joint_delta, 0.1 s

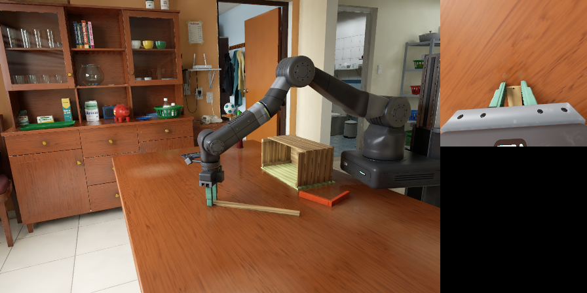R joints -11 75 45 0 60 36, 751 71 774, 0 0 -100, -42 -91 0, 32. Torso joints 483. Base. Camera 795 1053 1210, -8 -97 -23, -100 9 -3

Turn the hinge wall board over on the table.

R500500499500501500516 B500500500
